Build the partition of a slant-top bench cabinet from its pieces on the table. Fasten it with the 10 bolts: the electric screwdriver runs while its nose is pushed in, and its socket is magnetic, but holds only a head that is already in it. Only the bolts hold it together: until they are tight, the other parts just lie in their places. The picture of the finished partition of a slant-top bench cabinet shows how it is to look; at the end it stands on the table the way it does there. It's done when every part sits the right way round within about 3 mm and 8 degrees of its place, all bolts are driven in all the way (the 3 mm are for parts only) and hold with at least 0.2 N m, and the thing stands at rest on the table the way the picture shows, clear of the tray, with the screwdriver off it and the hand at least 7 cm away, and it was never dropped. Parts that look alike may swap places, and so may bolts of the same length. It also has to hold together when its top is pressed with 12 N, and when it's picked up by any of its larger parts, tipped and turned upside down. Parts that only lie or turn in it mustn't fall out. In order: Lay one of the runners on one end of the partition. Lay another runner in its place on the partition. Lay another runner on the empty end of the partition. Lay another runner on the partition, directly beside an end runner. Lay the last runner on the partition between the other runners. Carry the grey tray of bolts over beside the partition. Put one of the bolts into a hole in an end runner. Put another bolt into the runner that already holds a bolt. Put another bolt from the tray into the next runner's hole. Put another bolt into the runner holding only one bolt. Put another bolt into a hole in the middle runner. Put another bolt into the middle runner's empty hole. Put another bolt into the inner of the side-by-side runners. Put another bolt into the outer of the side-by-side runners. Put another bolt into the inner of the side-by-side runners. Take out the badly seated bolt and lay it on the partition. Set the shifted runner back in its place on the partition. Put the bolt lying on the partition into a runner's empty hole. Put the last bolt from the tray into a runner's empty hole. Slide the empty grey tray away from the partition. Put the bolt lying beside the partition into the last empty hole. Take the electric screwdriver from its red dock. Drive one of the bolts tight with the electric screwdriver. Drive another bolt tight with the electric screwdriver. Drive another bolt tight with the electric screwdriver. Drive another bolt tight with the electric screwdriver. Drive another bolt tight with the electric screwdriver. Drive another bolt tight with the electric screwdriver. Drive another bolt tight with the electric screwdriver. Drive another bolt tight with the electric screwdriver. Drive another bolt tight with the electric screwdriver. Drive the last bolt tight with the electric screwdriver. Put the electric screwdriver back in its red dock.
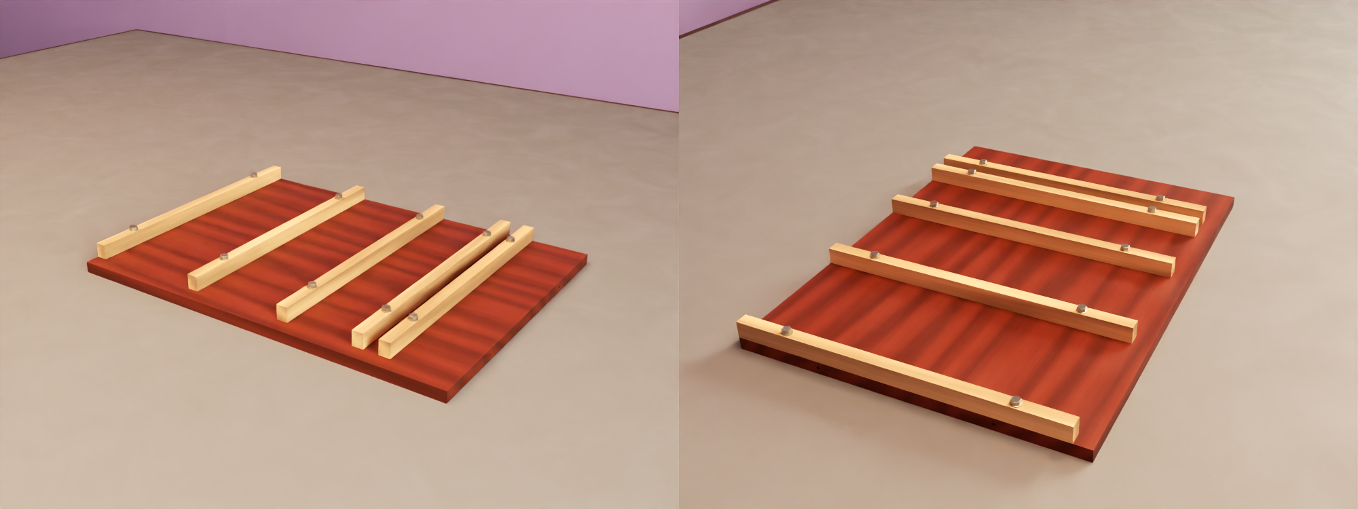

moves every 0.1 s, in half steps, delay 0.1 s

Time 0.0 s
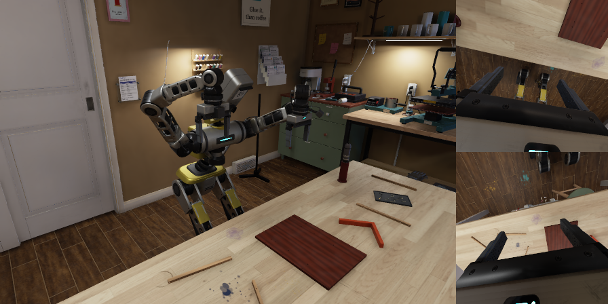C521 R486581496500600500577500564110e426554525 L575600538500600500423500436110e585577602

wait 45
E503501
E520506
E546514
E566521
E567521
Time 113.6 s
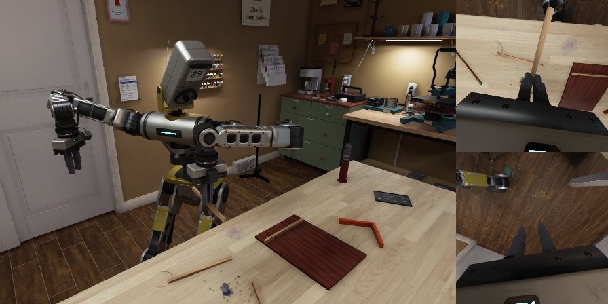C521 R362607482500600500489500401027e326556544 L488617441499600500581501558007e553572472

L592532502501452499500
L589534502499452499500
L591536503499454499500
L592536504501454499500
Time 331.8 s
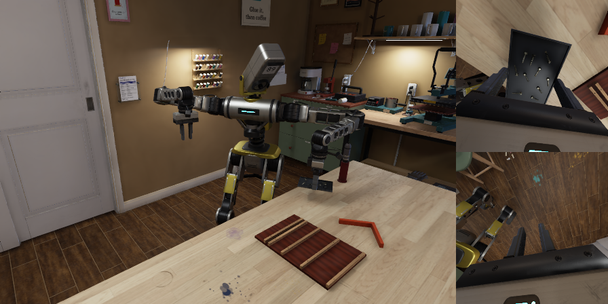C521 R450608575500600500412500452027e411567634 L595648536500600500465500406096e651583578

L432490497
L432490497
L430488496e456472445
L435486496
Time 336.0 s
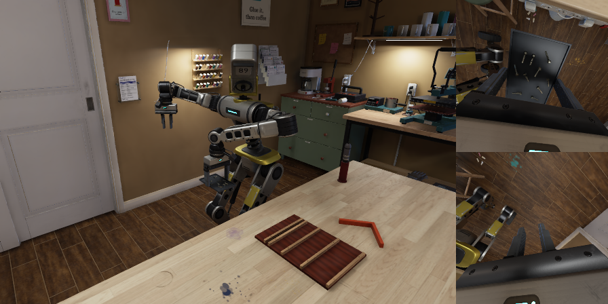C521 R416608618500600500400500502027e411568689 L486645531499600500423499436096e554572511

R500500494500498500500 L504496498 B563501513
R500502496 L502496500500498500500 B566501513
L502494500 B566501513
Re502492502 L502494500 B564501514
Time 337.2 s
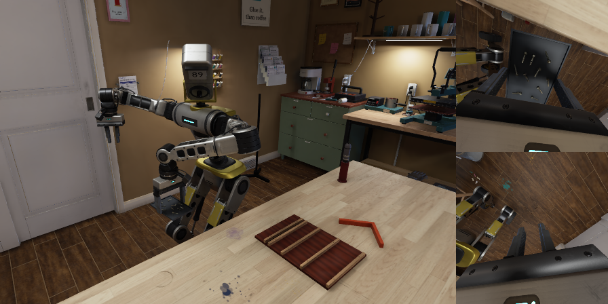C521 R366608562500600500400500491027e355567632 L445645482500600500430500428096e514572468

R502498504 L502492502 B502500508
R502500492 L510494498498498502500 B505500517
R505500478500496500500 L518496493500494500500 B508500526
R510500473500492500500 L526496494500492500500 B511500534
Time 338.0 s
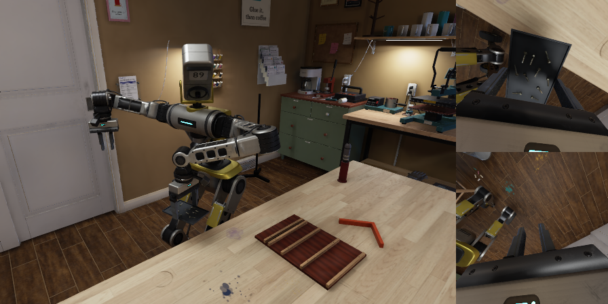C521 R370608532500600500405500469027e344566594 L466645473500600500448500414096e539574475

R510500484500494502500 L522494501500494500500 B520501566
R510500486500494500500 L520494504500494500500 B521501571
R509500486500494500500 L516494503501496498500 B522502575
R509500489500496500500 L516494504501496498500 B523502578
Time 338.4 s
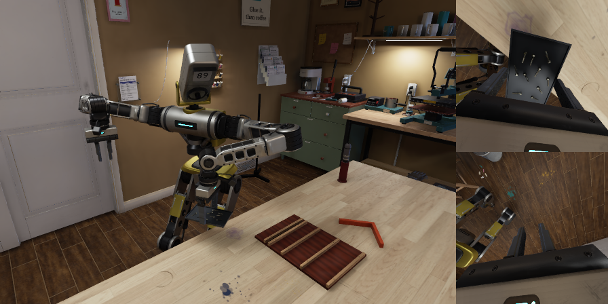C521 R380608506500600500414500449027e342565566 L486645468499600500468500405096e555575484

R511500492500498500500 L513494504500496500500 B524502580
R507500495500498500500 L507496504 B525502581
R504498498 L505494503 B525502582
R501500498 B524501582
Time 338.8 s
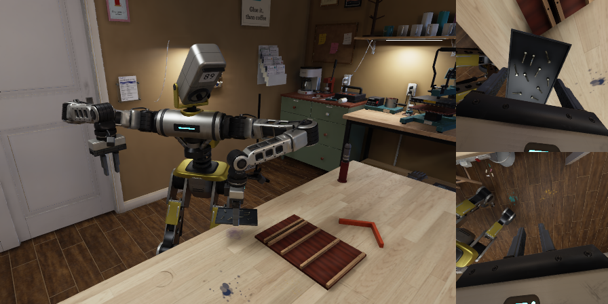C521 R401608472500600500433500426027e349565514 L514645468500600500498500400096e577576505

B523501580
R497500503 L497494500 B523502578
R496500504 L494494497 B523502575
R494498502 L495496494 B522502571
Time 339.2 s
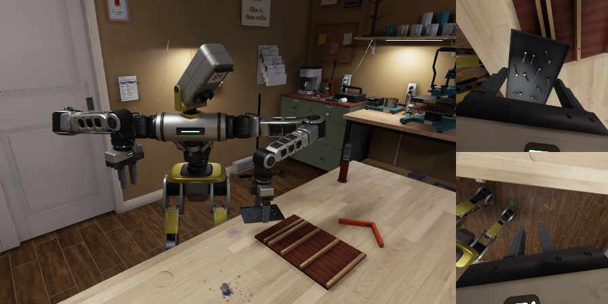C521 R422608452500600500451500413027e360565487 L533645473500600500519500402096e586576520

R488498504499502498500 L492494493500502500500 B520501567
R484500505499504498500 L489494491500504500500 B518501562
R484500505500506500500 L488492488500506500500 B516501556
R481500503500506500500 L488494486500506500500 B514501549
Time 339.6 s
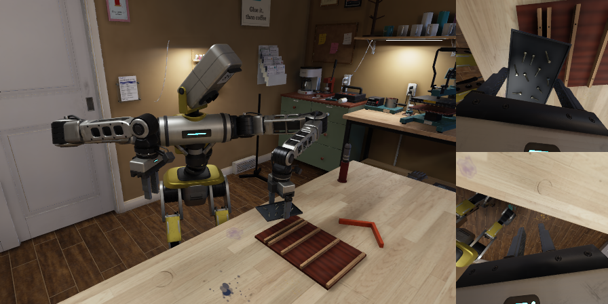C521 R446608437500600500470500405027e379565455 L550645479500600500539500408096e592575537

R478500504500506500500 L488494484498504501500 B513500542
R476498504500506500500 L483494481499506498500 B511500534
R474500504500506500500 L483494479499506498500e494486468 B508500526
R474500503500506500500 L485494478500506500500 B505500518
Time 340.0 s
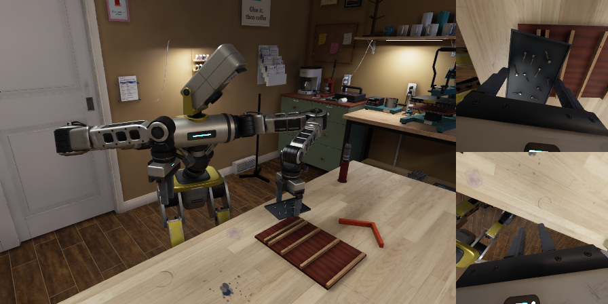C521 R456608432500600500476500403027e386566445 L556645481500600500545500411096e593574541

R472500504500506500500 L486492479500508500500 B503500510
R472500503500508500500 L484494478500508500500
R476498504500506500500 L485494480500506500500
R482498504500504500500 L487494487500504500500
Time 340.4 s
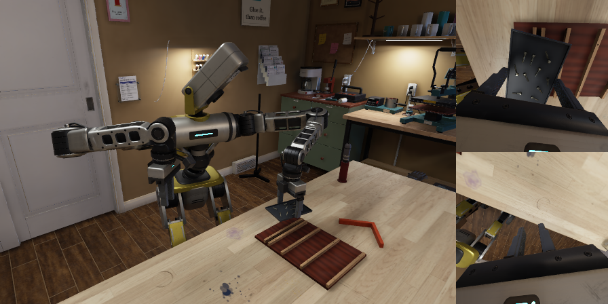C521 R455608430500600500475500403027e385566443 L556645478500600500544500410096e593573538

R490500501 L496492493
hold
R498500501 L500494500
L498494501
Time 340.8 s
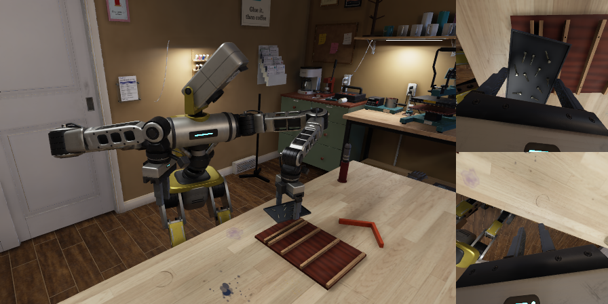C521 R452608431500600500473500404027e382567444 L555645476500600500542500409096e592572535

hold
R498500501 L497494499500502500500
hold
R500500500 L501494502500498500500
L501494502
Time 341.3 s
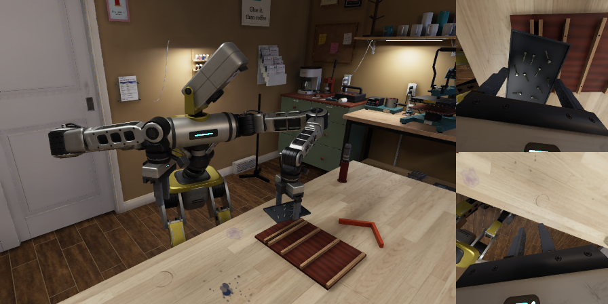C521 R452608431500600500473500404027e382567444 L554645476500600500541500409096e592572535

hold
E495501
E474506
E443514
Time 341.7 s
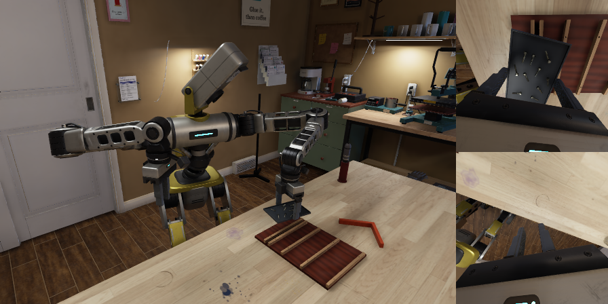C521 R452608431500600500473500404027e382567444 L555645476500600500542500409096e592572535

E410522
E387527
E381528
E393525
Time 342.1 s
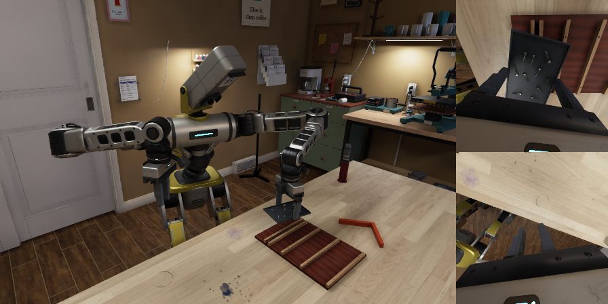C521 R452608431500600500473500404027e382567444 L555645476500600500542500409096e592572535

E422518
hold
hold
hold
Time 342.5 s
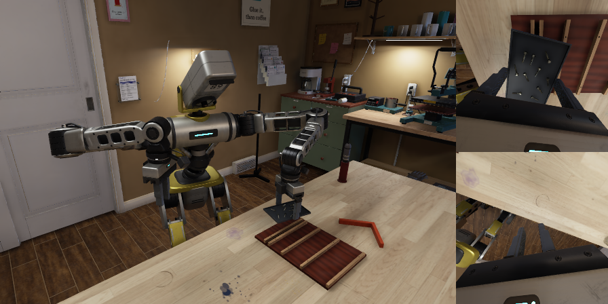C521 R452608431500600500473500404027e382567444 L555645476500600500542500409096e592572535

hold
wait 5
L497494498500502500500
L492494498
L487494495500502500500
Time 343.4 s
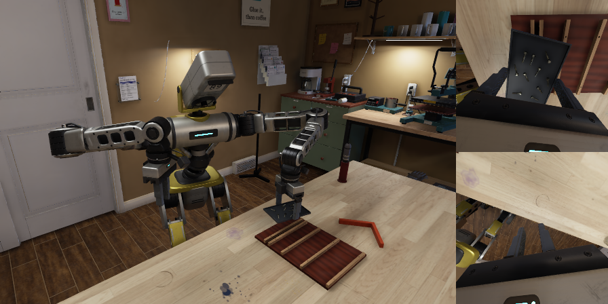C521 R452608431500600500473500404027e382567444 L554645476500600500542500409096e592572535

L483496493500504500500
L476496489500506500500
L471496486500508500500
L466496483500510500500
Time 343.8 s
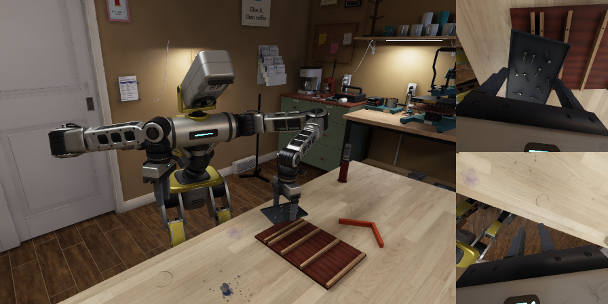C521 R452608431500600500473500404027e382567444 L551645474500600500539500408096e591572531

L460498482498510499500
L456498480498512499500
L454500476500512500500
L447502472499514502500
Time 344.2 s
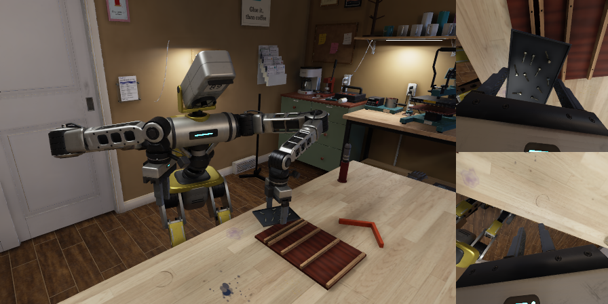C521 R452608431500600500473500404027e382567444 L541646470500600500530500405096e587572520

L441504471499516502500e468498443
L439502470500516500500
L439502470500516500500
L442502469500516500500
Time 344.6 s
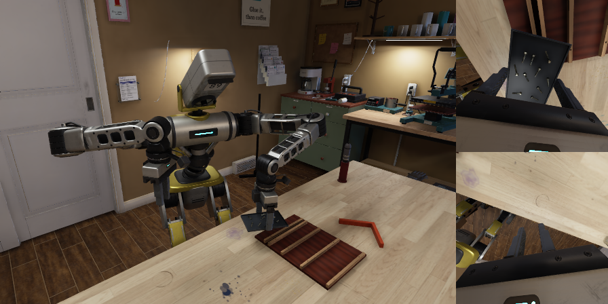C521 R452608431500600500473500404027e382566444 L530648464500600500521500402096e581572510

L443502470500516500500
L443502470498516499500
L443500470497516501500
L445502471499514502500e456504461
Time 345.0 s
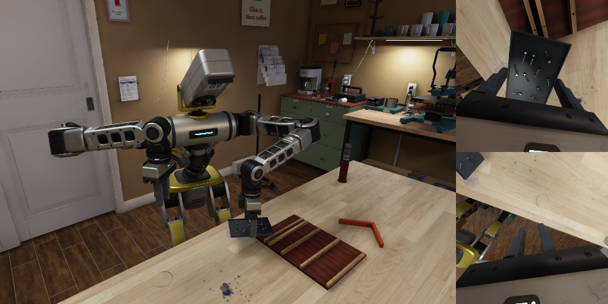C521 R452608431500600500473500404027e382566444 L516650456500600500507500400096e570575497

L449506473500512500500
L456510477500512500500
L462514483500510500500
L469518487500508500500
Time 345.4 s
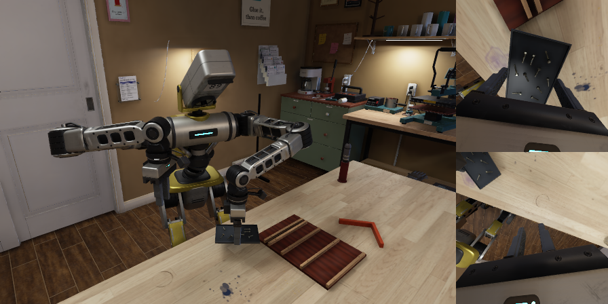C521 R452608431500600500473500404027e382566444 L505653451500600500497500400096e561577490

L472518489498508499500
L476518489497508501500
L483516490
L489516491500502500500
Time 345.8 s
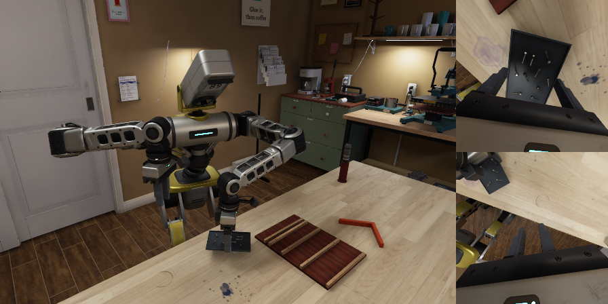C521 R452608431500600500473500404027e382566444 L500658448500600499492499400096e556581487

L491516495500502500500
L495514497500502500500
L498510499
L500506500
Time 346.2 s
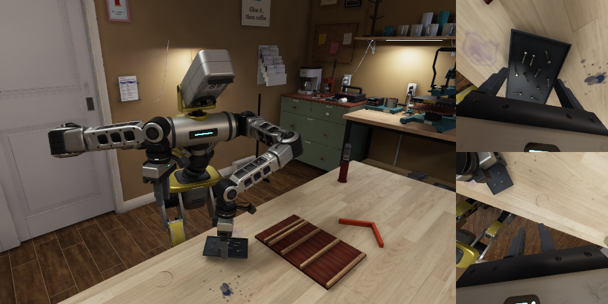C521 R452608431500600500473500404027e382566444 L498663447500600500490500400096e554584486

L500502500
L500500500
hold
hold
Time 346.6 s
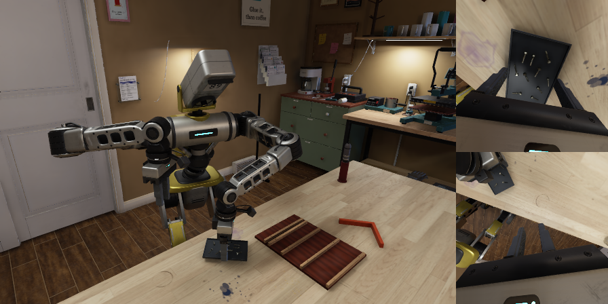C521 R452608431500600500473500404027e382566444 L498665447500600500490500400096e554585486

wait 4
L502496501
L501498503
L498500503
L499502502
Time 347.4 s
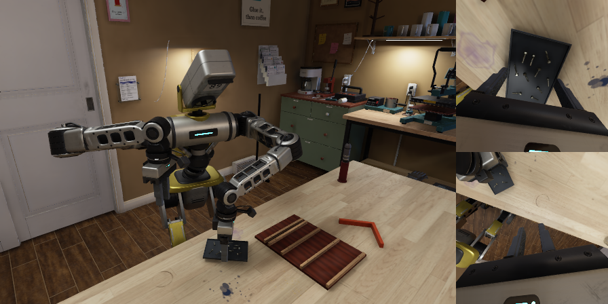C521 R452608431500600500473500404027e382566444 L498665447500600500490500400096e554585486

L500502500
L503502499
L502500501
L500500500
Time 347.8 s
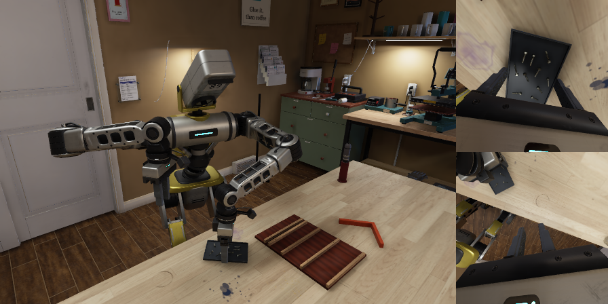C521 R452608431500600500473500404027e382566444 L498667447500600500490500400096e554586486

L500500500
L500498500
L500496500
hold
hold
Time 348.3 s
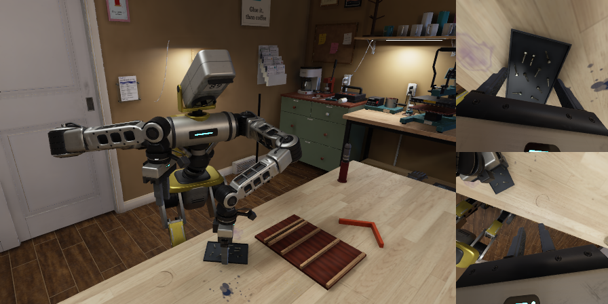C521 R452608431500600500473500404027e382566444 L499668447500600500490500400096e553586486

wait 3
L500500500500500500514
hold
L499502502
hold
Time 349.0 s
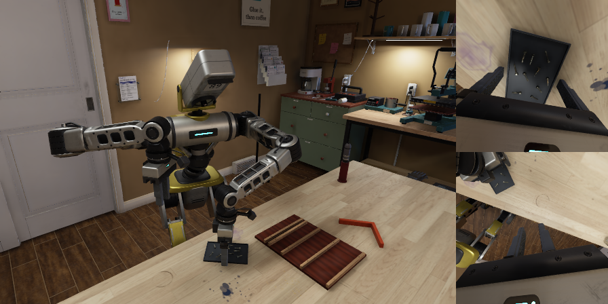C521 R452608431500600500473500404027e382566444 L498668447500600499490499400110e553586486

hold
hold
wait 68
L500496500
L500490500
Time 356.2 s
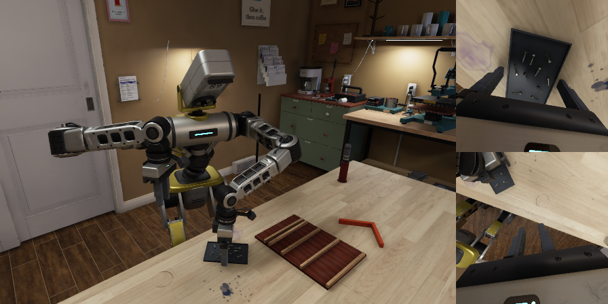C521 R452608431500600500473500404027e382566444 L498668447500600500490500400110e553587486

L498478499
L497466501
L499450502497494505500
L502438501492484514460e535464520
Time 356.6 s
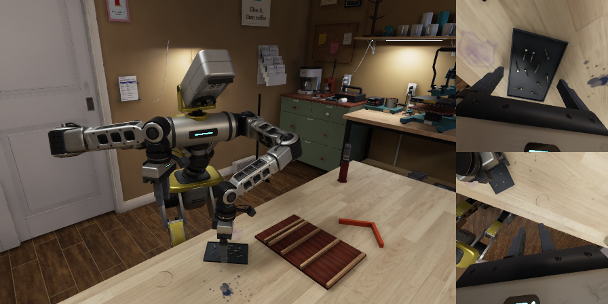C521 R452608431500600500473500404027e382566444 L498663447500600500490500400110e554584486

L502436501488470525460
L500444500485458535460
L501462498481452545460
L502486501482448552460
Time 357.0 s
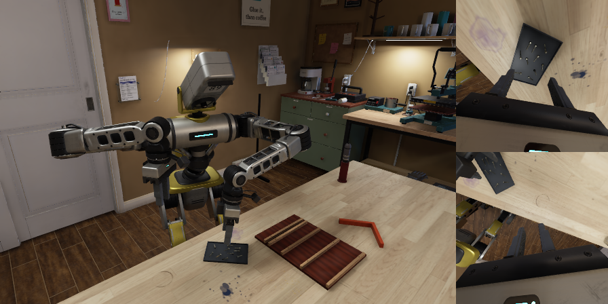C521 R452608431500600500473500404027e382567444 L498650447484598489513491401068e565578493

L502510501488450553474
L501530498492456551500
L501534498493466540500
L503530499496478528500
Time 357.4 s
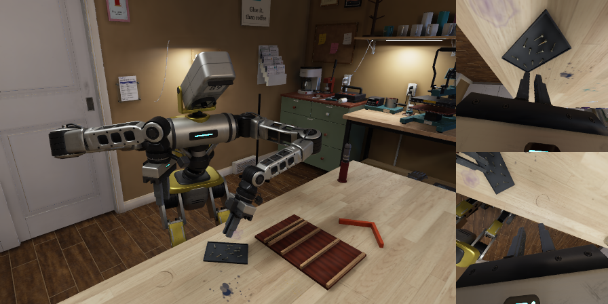C521 R452608431500600500473500404027e382567444 L498651447456584468551494414011e579588507

L502518501497488517500
hold
L500502500
hold
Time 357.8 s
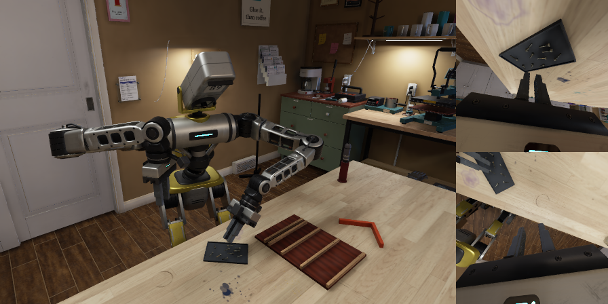C521 R452608431500600500473500404027e382567444 L499655447448576461561500420011e582595512

hold
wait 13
L498504499
L495508497
L490514494
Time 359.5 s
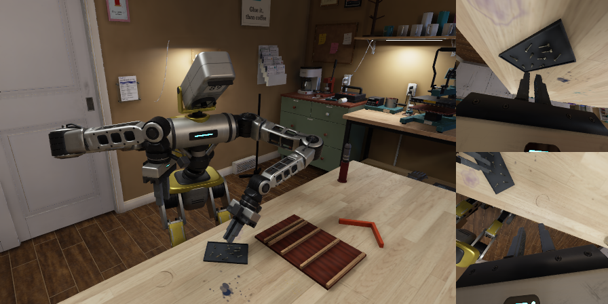C521 R452608431500600500473500404027e382567444 L499656447449576461560500420011e582595512

L484520491
L484526488
L483530486
L485528487e482512483
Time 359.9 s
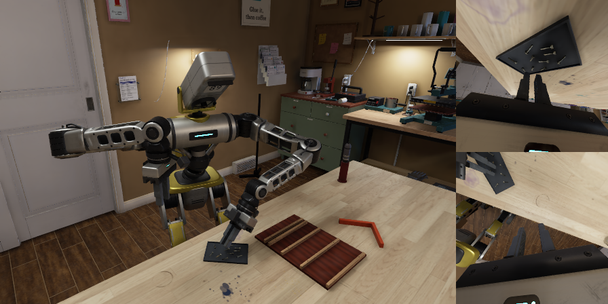C521 R452608431500600500473500404027e382567444 L496660445449576461560500420011e579598509

L487524490
L491516492
L494514494
L496508495
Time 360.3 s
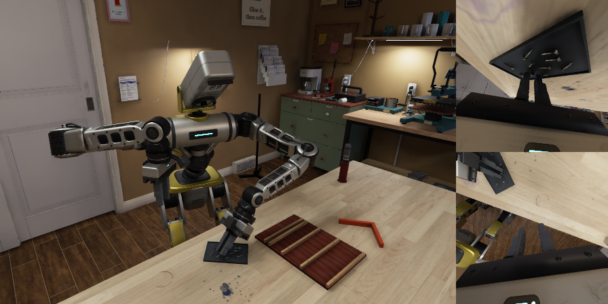C521 R452608431500600500473500404027e382567444 L493665443449576461560500420011e576600506

L498504496
hold
hold
L498502499500500500489
hold
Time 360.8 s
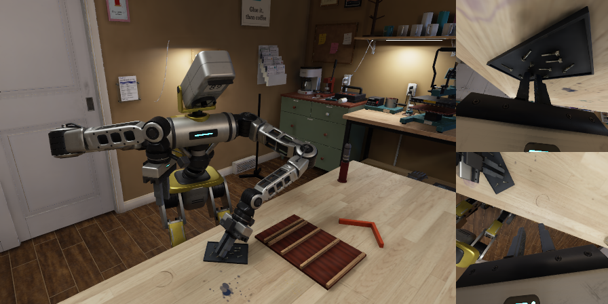C521 R452608431500600500473500404027e382567444 L492666442449576461560500420011e575601505

L500502500
hold
hold
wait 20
L500496500
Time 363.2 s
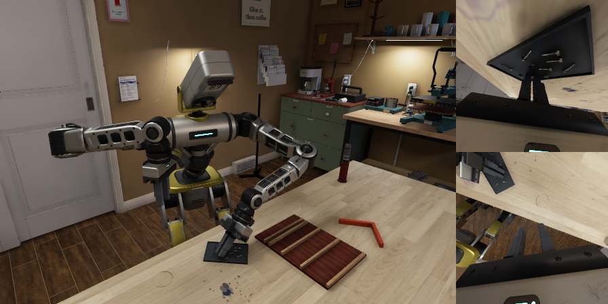C521 R452608431500600500473500404027e382567444 L492666442448576461560500420006e575601505

L500490500
L503476499
L507466500501500498500
L521464500502502492500
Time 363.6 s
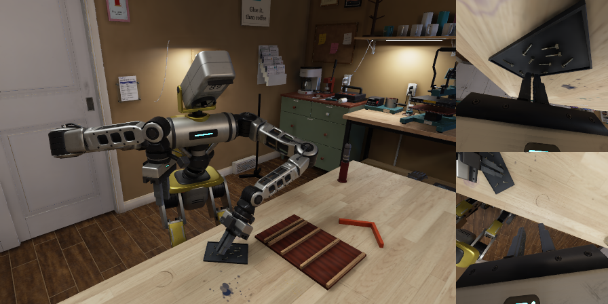C521 R452608431500600500473500404027e382567444 L493663442449577461560500420006e575600505

L542468499503504483500
L568476498503504474500
L587484497505506466500e514448508
L599490497508508461500
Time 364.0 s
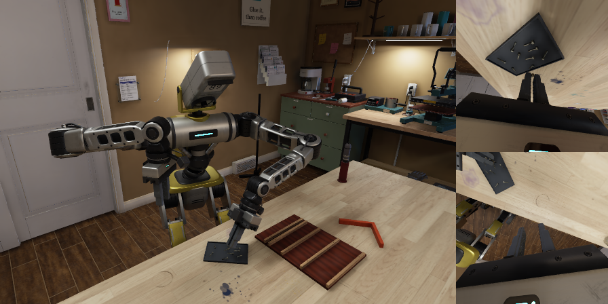C521 R452608431500600500473500404027e382567444 L504657442460584464558493419006e578592507

L607494494509508459500
L610496494509508459500
L613498496512508459500
L613498496514508460500e498468499
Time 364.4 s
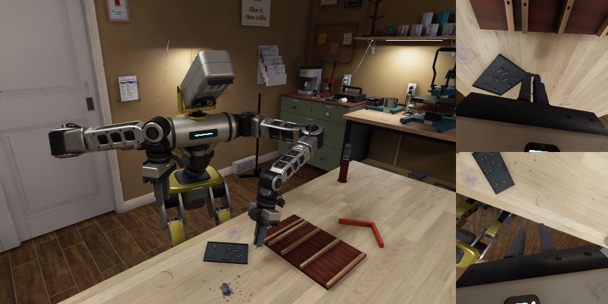C521 R452608431500600500473500404027e382567444 L527655440485595472548482414006e580583508

L611496495514510460500
L611494492514510460500
L612494490516510461500
L612494490517510462500
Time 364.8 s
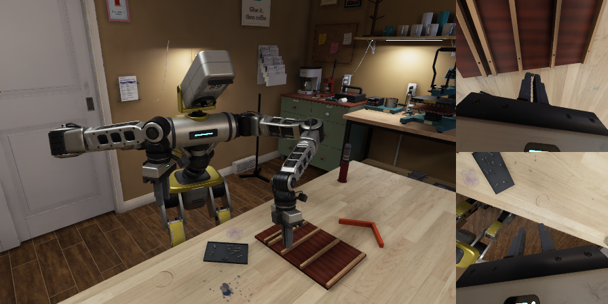C521 R452608431500600500473500404027e382567444 L555654439516597484534479408006e579577507

L612494493517508462500
L614494494519508463500
L614492494521508464500
L612494493521508464500
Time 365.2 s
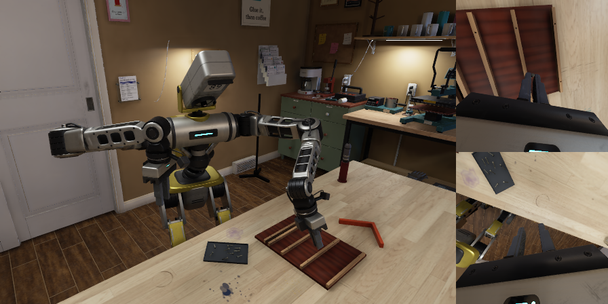C521 R452608431500600500473500404027e382567444 L577653438539592495524484404006e577576505

L608496493523508465500
L598498494521508468500
L585502496519506471500
L563514499515504478500
